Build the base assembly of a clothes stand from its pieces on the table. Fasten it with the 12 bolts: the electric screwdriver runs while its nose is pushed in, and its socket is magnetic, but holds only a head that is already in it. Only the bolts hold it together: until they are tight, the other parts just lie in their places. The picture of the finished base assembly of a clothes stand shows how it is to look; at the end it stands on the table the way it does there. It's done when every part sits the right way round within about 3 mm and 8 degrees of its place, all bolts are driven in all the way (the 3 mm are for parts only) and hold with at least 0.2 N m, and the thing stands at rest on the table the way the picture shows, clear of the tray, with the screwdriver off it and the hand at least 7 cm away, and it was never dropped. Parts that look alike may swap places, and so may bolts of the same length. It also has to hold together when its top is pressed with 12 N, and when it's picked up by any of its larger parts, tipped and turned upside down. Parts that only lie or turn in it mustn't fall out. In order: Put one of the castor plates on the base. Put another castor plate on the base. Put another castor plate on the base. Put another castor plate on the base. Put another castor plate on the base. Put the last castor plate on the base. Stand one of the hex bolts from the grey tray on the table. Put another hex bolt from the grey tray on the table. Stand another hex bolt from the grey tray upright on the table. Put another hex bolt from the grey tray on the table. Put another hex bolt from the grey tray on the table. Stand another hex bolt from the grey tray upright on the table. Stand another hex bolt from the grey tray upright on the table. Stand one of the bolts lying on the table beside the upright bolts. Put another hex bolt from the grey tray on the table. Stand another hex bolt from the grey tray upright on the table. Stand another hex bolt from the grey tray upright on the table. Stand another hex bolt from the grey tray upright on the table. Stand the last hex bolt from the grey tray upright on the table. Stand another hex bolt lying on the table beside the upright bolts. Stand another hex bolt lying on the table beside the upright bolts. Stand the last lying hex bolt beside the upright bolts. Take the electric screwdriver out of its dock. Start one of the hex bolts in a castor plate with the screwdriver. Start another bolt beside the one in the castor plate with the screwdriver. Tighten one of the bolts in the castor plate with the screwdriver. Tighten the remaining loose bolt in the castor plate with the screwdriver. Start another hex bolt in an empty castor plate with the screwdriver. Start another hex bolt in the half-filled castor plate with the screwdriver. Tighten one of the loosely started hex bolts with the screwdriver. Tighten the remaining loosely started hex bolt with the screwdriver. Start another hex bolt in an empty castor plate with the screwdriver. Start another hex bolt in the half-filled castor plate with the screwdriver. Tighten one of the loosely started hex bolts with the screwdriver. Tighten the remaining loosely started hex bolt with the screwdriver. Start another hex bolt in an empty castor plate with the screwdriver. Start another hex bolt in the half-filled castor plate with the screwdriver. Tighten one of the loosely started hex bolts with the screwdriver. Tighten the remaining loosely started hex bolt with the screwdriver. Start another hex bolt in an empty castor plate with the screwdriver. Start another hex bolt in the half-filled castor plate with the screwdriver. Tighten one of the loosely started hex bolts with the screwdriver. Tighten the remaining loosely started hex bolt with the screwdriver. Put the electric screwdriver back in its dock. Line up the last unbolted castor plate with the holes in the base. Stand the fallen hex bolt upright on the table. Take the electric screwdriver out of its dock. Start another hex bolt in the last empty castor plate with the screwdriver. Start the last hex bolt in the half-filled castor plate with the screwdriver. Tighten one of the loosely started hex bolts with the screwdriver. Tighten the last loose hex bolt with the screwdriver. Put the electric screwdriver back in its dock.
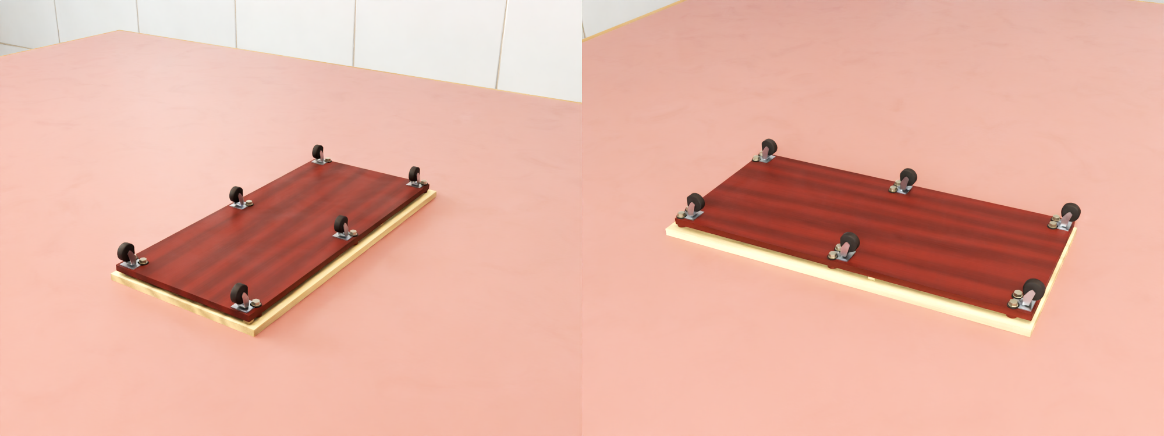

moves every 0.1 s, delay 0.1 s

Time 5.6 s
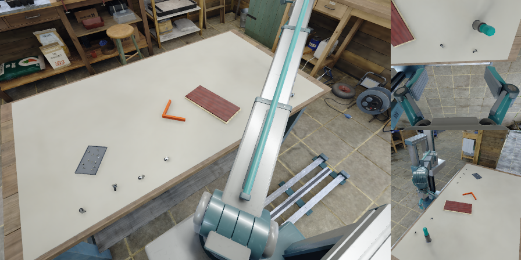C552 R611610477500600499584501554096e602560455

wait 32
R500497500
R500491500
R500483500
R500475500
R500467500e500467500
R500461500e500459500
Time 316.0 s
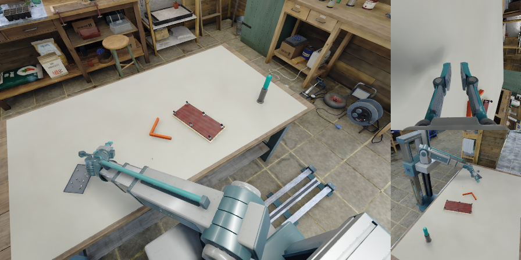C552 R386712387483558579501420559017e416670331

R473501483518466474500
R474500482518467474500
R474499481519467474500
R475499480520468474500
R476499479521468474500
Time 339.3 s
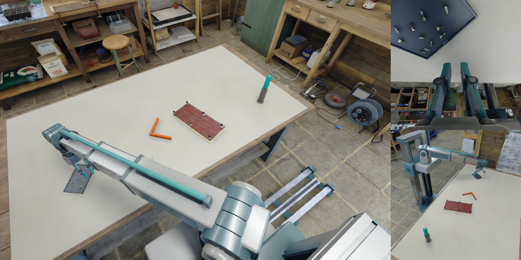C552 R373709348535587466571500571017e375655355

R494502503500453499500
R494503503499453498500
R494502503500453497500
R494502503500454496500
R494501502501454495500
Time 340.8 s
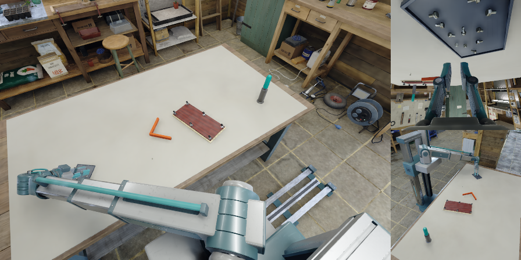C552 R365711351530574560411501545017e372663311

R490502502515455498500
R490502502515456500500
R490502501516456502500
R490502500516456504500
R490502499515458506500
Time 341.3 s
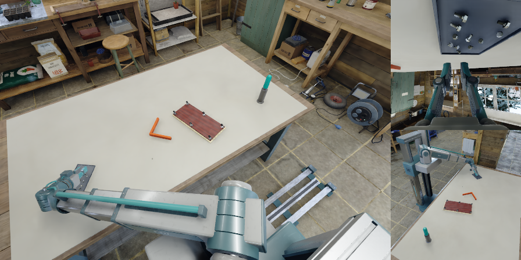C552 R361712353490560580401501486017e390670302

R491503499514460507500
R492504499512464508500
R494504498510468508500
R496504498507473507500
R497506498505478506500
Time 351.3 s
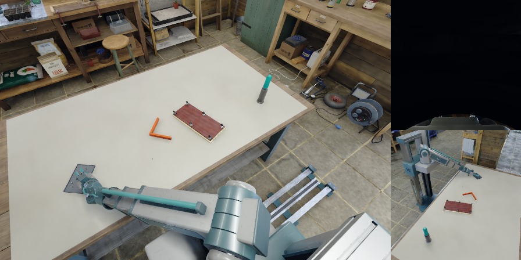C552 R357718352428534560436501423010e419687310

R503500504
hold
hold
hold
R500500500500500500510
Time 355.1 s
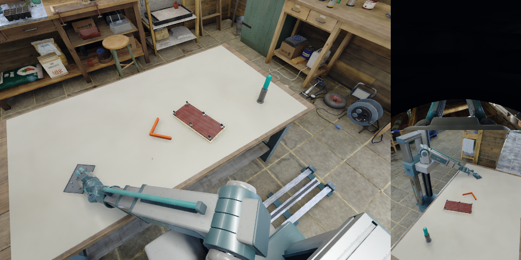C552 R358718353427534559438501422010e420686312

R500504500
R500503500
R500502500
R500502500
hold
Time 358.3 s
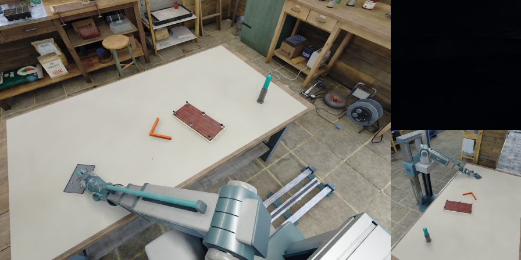C552 R358720353423534554443501418006e422688314

R500492500
R500490500
R500487500
R500487500
hold
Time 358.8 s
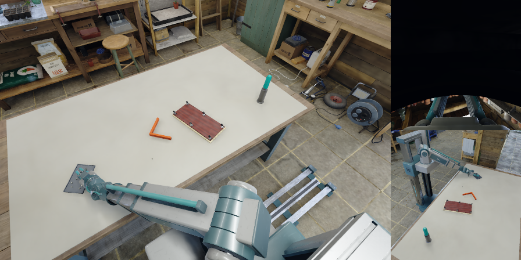C552 R358717353423534554443501418006e422685314

hold
R500498500
hold
hold
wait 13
R502497502499501499500
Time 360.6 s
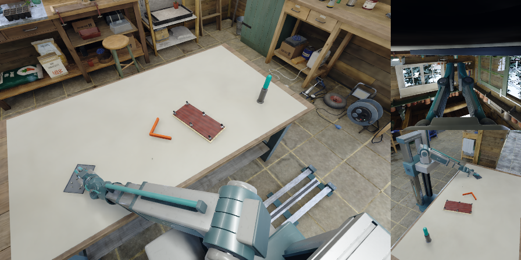C552 R358715353423534554443501418006e422683314

R507490508497502498500
R512484513495503496500
R516482517493504495500
R517483518492505495500
R518485518491505494500
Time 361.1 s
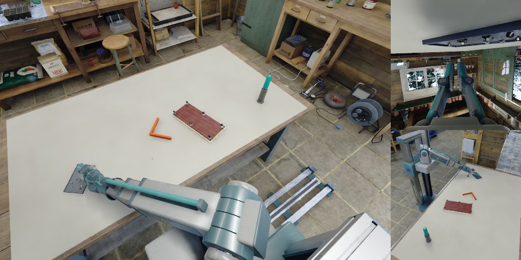C552 R362710357427540555440499420006e424678316

R519488520491506494500
R519491521490506493500
R520494522489506493500
R520495522489506493500
R526496528486508491500
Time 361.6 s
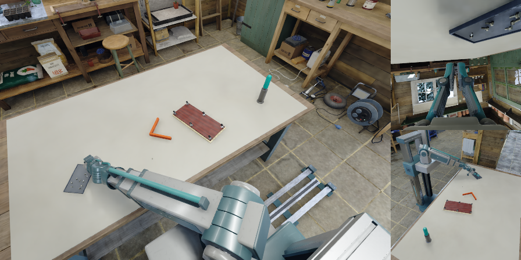C552 R369707365435554554433494426006e426667323

R534497536482511488500
R541499543477513485500
R544500545474514483500
R545500545473514482500
R545500545473515482500
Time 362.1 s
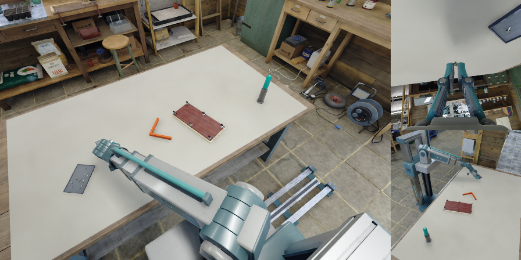C552 R384706380455577545421488440006e429657338

R546501547474515482500
R547503548474516482500
R547505549475515482500
R546506549475515483500
R544509547477514484500
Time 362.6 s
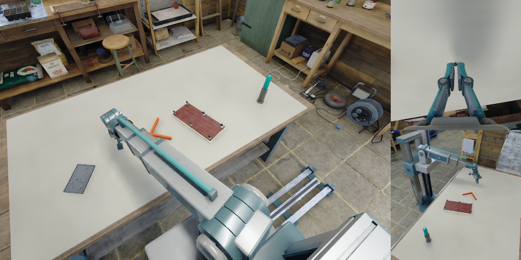C552 R402707398482596519408491461005e429648366

R541512543480512486500
R536517537483510487500
R529523528487508490500
R521526519490506492500
R513526511494504495500
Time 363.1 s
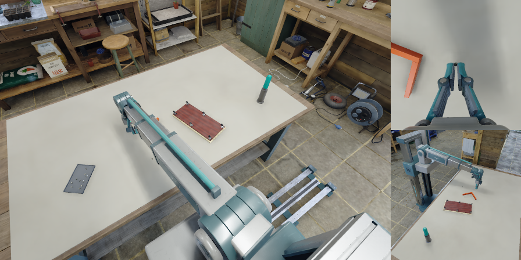C552 R416713413500600496403499477005e431650394

R506520505
hold
hold
hold
R500501500
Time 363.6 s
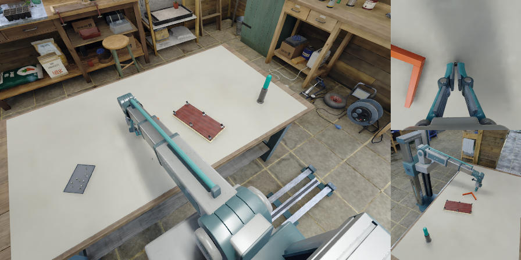C552 R419719415503600492402501479005e431656399

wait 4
R500502500
hold
R500503500
hold
hold
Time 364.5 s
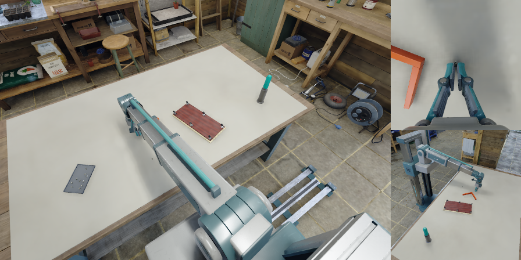C552 R419719415503600492402501479005e431657399

R500501500
R500501500
R500502500
hold
R500502500
R500500500
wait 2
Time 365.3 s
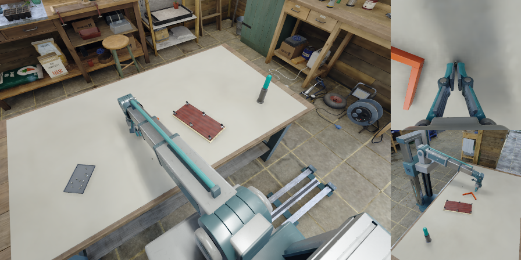C552 R419720415503600492402501479005e431658399

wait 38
R500499500
hold
R500499500500500500514
R500500500500500500509
hold
hold
hold
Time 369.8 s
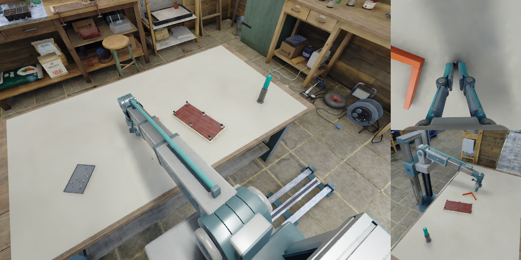C552 R419720415503600492402501479016e431657399

hold
hold
R500498500
R500496500
R500493500
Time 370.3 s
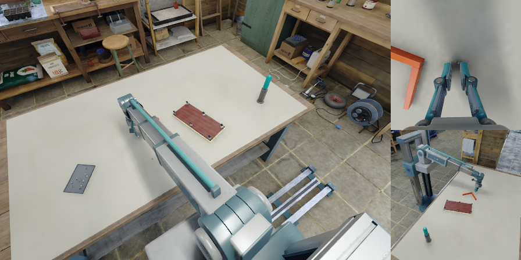C552 R419720415503600492402501479015e431657399

R501490500
R503484500501502499500
R506477500503505497500
R512472501507510494500
R519469503511515490500
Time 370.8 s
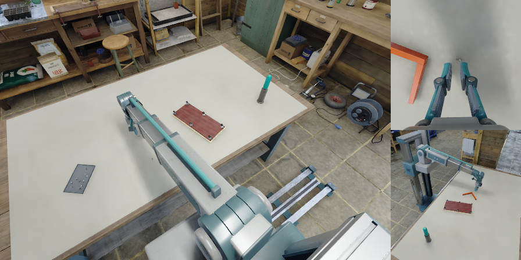C552 R419715415504600493402503481015e432653399

R529470504515521486500
R537472505519526484505
R545478506522530481500
R549484506524532480500
R551489506524533479500
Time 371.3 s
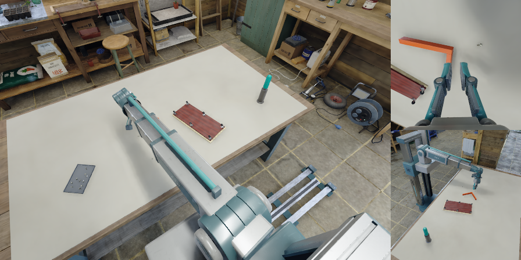C552 R431704416522597509403521511015e433645391

R552492506525533479497
R552495506525534478500
R551497507525534478500
R549498507525534478500
R549498507524534478500
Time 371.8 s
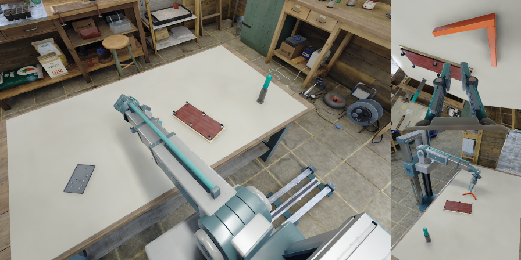C552 R451700419555580522428534560018e435650387

R550499506524534478500
R550500505524533479500
R549503504523531480500
R547506504521529481500
R543510504518526483500
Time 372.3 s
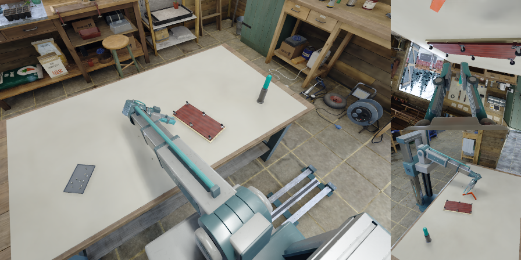C552 R470700421583554512472522593017e437662394

R537513503516523485500
R531515502513518488500
R525515501511515491500
R517511501507509494500
hold
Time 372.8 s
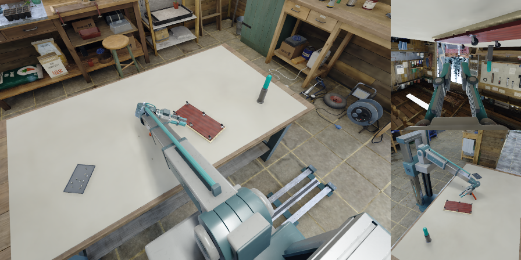C552 R485704422593536495504504600017e444676404

hold
hold
hold
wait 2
B500502500
B500507500
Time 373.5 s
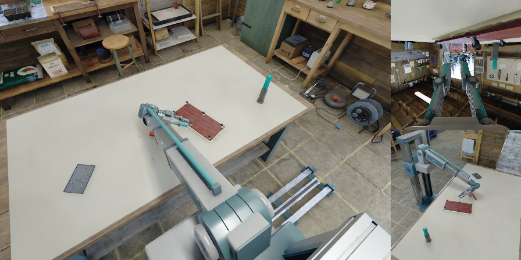C552 R487706422594533493508500600017e445678406

B500514500
B500522500
B500529500
B500536500
B500542500
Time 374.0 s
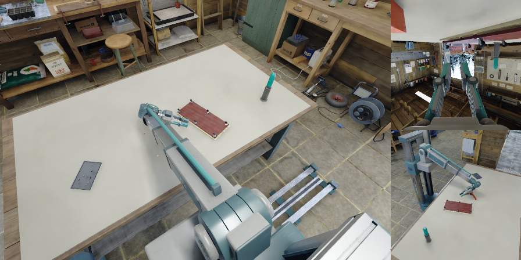C553 R487713421594534493507500600017e447685405

B500548500
B500553500
B500558500
B500563500
B500567500
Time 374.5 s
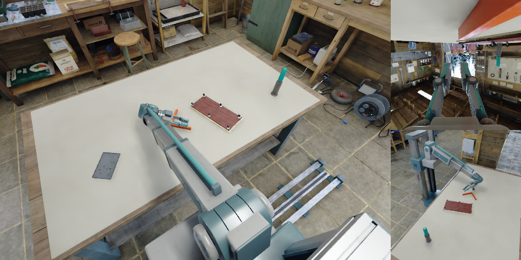C553 R484705418594534493507500600017e446677403

B500570500
B500573500
B501575500
B501576500
B500576500
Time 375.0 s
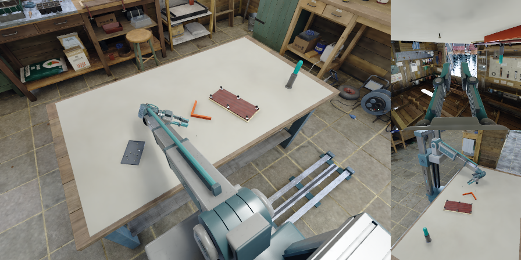C553 R484706418594534493507500600017e447678404

B500576500
B500575500
B500574500
B500571500
B500568500
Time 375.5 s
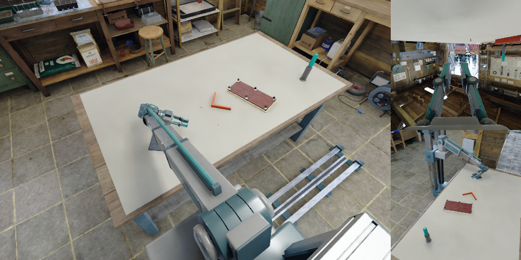C553 R481707416594533493508500600017e443680402

B500565500
B501561500
B501556500
B500550500
B500544500
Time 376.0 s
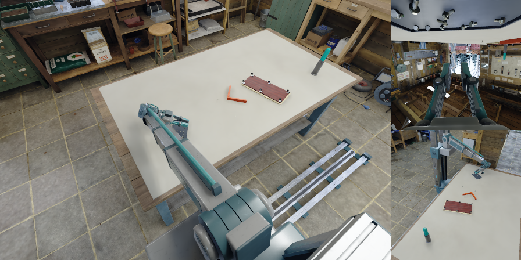C553 R487706420594533494506500600017e448679404

B500538500
B500531500
B500524500
B500517500
B500510500
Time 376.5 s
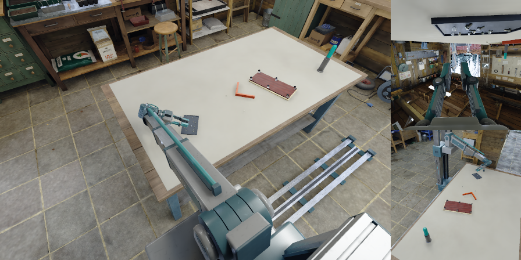C552 R480707419594533493507500600017e440679404

hold
hold
hold
hold
hold
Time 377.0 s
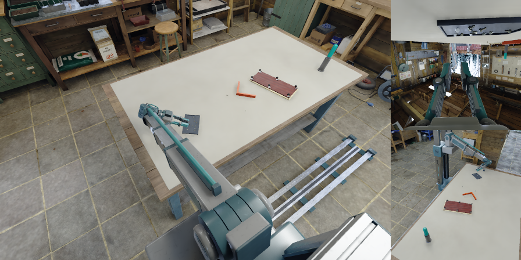C552 R487705421594534493507500600017e446678404

hold
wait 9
R500502500
R499509501
R498516502
R498522502
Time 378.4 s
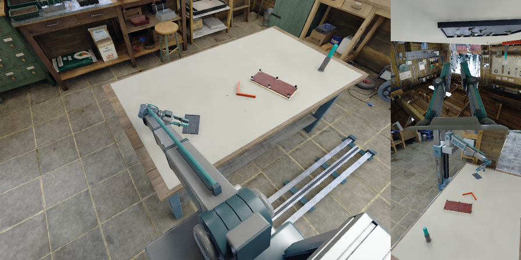C552 R487707421594533493507500600017e446678405

R498524501
R499523500
R500520500
R500513500
hold
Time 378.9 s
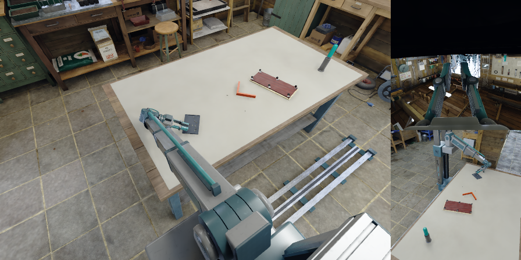C552 R487715422594533493507500600017e445686405

hold
hold
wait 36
R500500500500500500493
R500501501
R500502502
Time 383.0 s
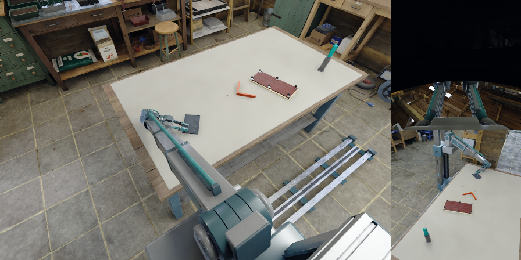C552 R487716421594533493507500600013e445687405

R500503503
R499503503
R500503502
R500503501
R500502499
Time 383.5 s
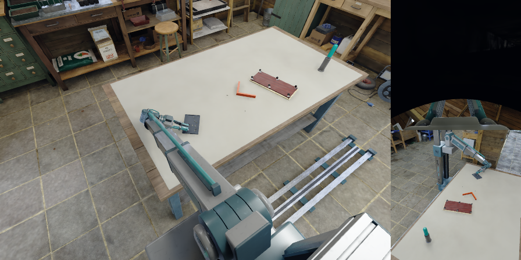C552 R487717422594533493507500600010e445688406

R499501497
R499500496
R499500495
R500500495
R500500495
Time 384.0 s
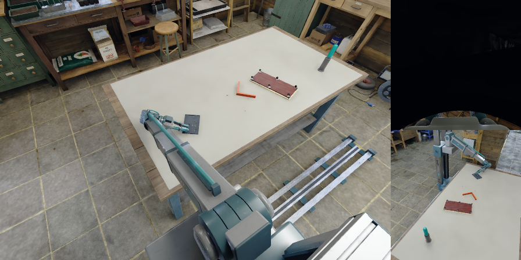C552 R486718421594533493507500600010e445689405

R500500497
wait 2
R500500501500500500510
R500498502
R500497503
R500497503
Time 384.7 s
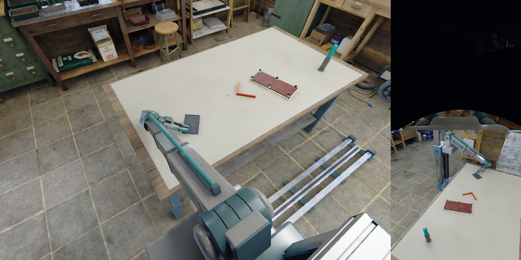C552 R486717421594534493507500600014e445689404

R500498502
hold
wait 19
R500500500500500500490
R500500501
R500501502
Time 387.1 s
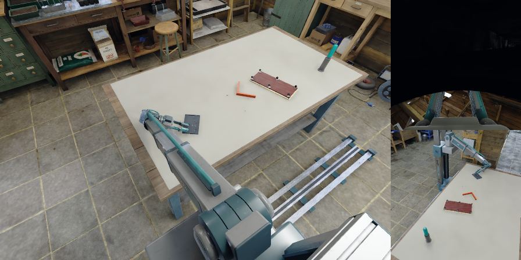C552 R486717421594534493507500600020e445688405

R500501503500501500500
R500502504
hold
R500502502
R500502500
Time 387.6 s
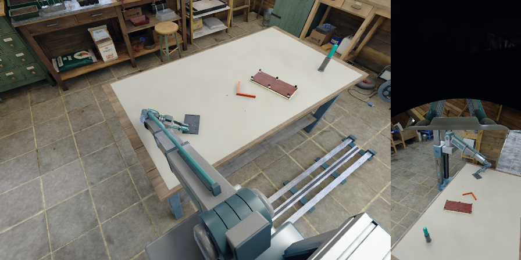C552 R486717422594534493508500600010e445688407

R500501498
R500501496
R500500495
R500500495
R500500496
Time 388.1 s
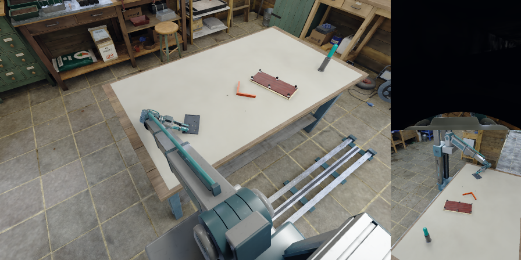C552 R486718422594534493508500600010e445689406

R500500497
hold
hold
R500500499500500500510
R500499501
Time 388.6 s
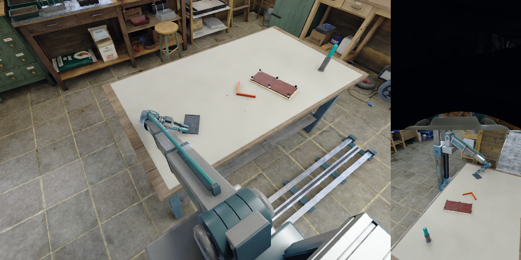C552 R486718420594534493508500600010e445689405

R500497502
R500496503
hold
R500498502
hold
